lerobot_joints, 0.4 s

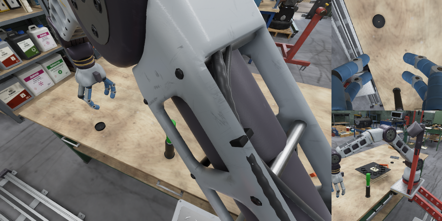R joints -66 44 71 0 66 77, 562 620 227, -1 -1 -100, 98 -20 -1, 56, tips 18 -36 146, 18 36 146, -18 36 146, -18 -36 146. Torso joints 405. Base. Head 23 48. Camera 286 221 614, 61 27 -74, 40 -92 0
{"j1.pos": -65.7, "j2.pos": 44.2, "j3.pos": 70.8, "j4.pos": 0.1, "j5.pos": 65.6, "j6.pos": 77.0, "grip.pos": 45, "thumb_x.pos": 18.1, "thumb_y.pos": -36.5, "thumb_z.pos": 146.2, "index_x.pos": 18.4, "index_y.pos": 35.9, "index_z.pos": 145.8, "middle_x.pos": -18.4, "middle_y.pos": 35.8, "middle_z.pos": 146.1, "ring_x.pos": -18.4, "ring_y.pos": -36.2, "ring_z.pos": 146.3, "t1.pos": 405.0, "forward.pos": 0.0, "left.pos": 0.0, "turn_left.pos": 0.0, "pan.pos": 23.4, "tilt.pos": 48.0}

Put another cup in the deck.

{"j1.pos": -68.0, "j2.pos": 55.6, "j3.pos": 60.0, "j4.pos": 0.0, "j5.pos": 64.6, "j6.pos": 79.4, "grip.pos": 46, "thumb_x.pos": 18.1, "thumb_y.pos": -36.2, "thumb_z.pos": 146.3, "index_x.pos": 18.4, "index_y.pos": 36.9, "index_z.pos": 146.8, "middle_x.pos": -18.4, "middle_y.pos": 35.8, "middle_z.pos": 146.1, "ring_x.pos": -18.4, "ring_y.pos": -36.1, "ring_z.pos": 146.3, "t1.pos": 405.0, "forward.pos": 0.0, "left.pos": 0.0, "turn_left.pos": 0.0, "pan.pos": 23.4, "tilt.pos": 48.0}
